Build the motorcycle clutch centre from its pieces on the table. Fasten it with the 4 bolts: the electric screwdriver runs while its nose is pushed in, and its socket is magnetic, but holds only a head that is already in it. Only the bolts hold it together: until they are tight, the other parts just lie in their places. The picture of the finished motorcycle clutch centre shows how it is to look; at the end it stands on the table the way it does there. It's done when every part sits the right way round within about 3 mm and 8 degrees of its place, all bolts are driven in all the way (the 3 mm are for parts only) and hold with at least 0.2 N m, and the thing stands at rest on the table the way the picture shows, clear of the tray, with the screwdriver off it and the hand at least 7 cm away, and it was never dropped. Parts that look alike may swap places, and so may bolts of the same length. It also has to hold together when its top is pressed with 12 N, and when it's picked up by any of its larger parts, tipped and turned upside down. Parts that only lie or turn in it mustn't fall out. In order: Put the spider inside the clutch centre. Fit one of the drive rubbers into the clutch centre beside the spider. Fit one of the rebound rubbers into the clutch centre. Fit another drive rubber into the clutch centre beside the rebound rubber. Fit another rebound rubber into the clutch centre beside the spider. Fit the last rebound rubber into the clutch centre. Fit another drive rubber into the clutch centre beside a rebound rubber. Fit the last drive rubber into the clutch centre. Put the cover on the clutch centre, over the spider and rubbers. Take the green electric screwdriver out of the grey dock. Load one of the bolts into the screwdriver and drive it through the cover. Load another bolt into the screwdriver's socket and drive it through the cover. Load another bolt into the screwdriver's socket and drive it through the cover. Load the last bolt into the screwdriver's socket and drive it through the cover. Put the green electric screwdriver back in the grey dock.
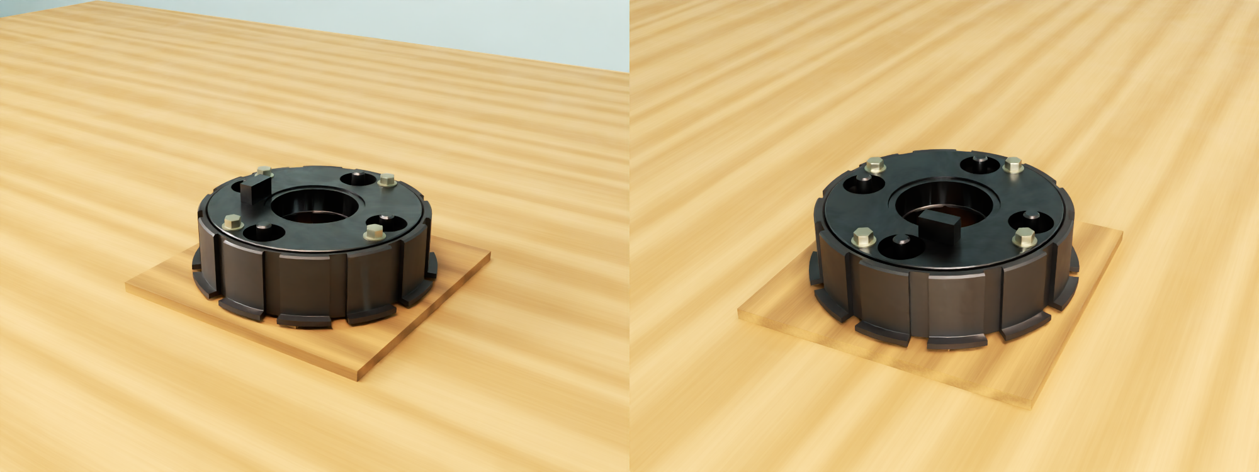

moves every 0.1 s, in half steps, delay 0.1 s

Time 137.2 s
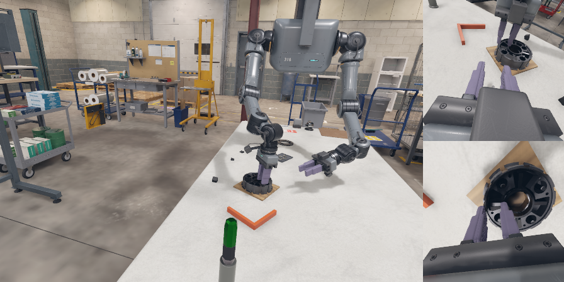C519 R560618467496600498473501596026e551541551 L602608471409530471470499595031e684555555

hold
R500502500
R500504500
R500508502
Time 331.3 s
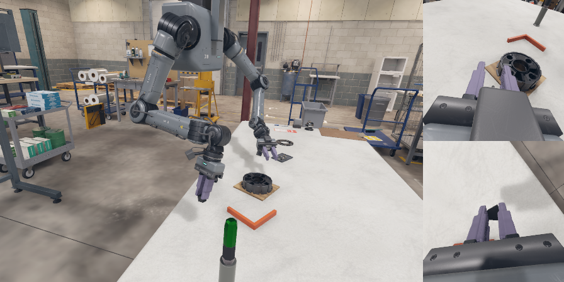C519 R500609424479595476430503572020e433552481 L577608502509528404400501491031e576533620

R562496576500476500500e498494467
R562496574500478500500
R565498573500478500500
R565498573500476500500
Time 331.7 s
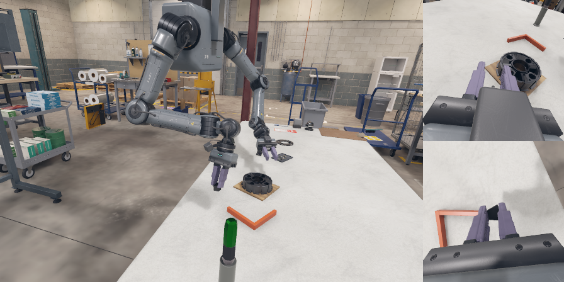C519 R514608441483595472419503558020e434551472 L577608502509528404400501491031e576533620

R562498574500476500500
R560498576498476501500
R560498578498478501500
R563498579498478501500
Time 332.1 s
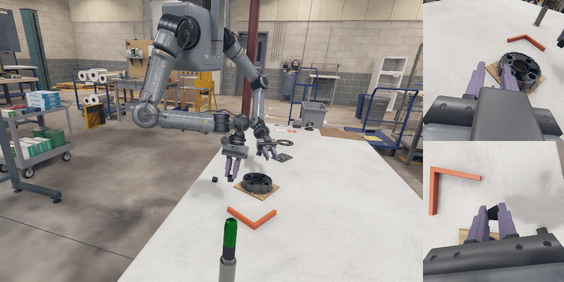C519 R527607458488594467410503543020e444552465 L577608502509528404400501491031e576533620

R567498580500478502500
R565500573500478502500
R558500565498480501500
R545504552498484501500
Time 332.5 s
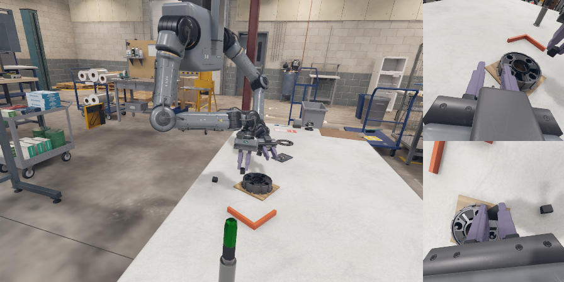C519 R539607472492593465404502529020e456554465 L577608502509528404400501491031e576533620

R532510538500488502500
R516516526500492502500
R507520514500496500500
R503524505
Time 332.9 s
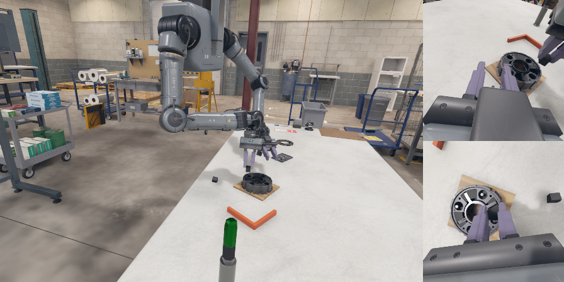C519 R545611480493593463402501521020e466555467 L577608502509528404400501491031e576533620

R502524500
R500520500
R500514500
R499512498
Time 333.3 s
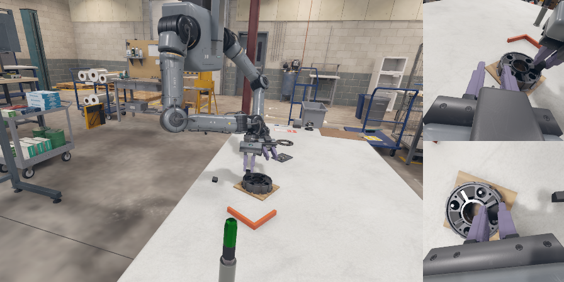C519 R546615480494593463402501521020e466555467 L577608502509528404400501491031e576533620

R499508498
R498504500
hold
hold
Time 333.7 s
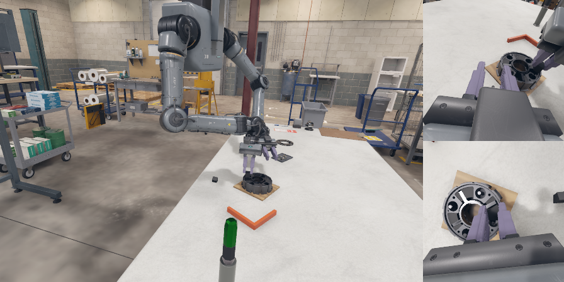C519 R545616480494593463402502521020e466555466 L577608502509528404400501491031e576533620

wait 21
R502500500494500499500
R500502500489500495500
R500504500483500492500
R500506500480500491500
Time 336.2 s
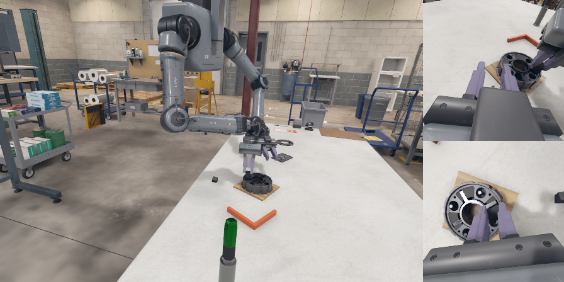C519 R545616480496590458402505521020e469553461 L577608502509528404400501491031e576533620

R500506500483500494500
R500506498492500498500
R498506500498500500500
R500506502
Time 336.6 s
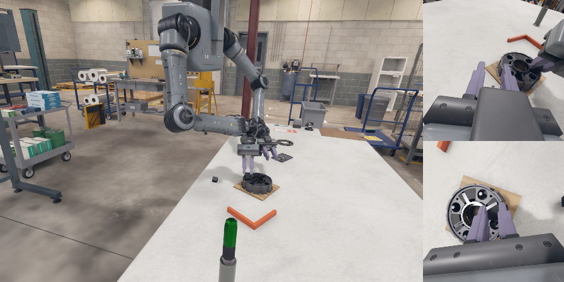C519 R545618480499586449403511520020e473551458 L577608502509528404400501491031e576533620

R499504504
R499502506
R497502505
R497502505504500501500
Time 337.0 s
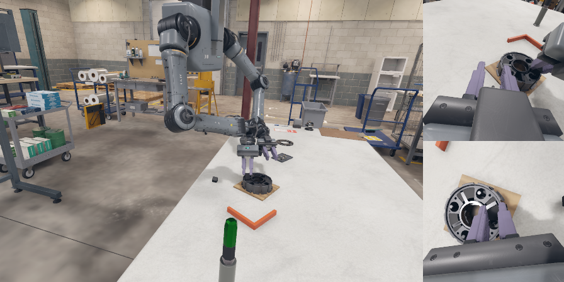C519 R545619481499586448403511520020e474551458 L577608502509528404400501491031e576533620

R499504504513500505500
R500506502520500509500
R500508502520500509500
R500508500515498506500
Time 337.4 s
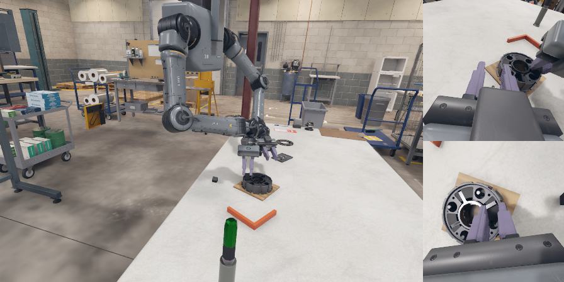C519 R545619480496590457402505521020e469554464 L577608502509528404400501491031e576533620

R500508500509498504500
R498508500
R498504500502500500500
hold
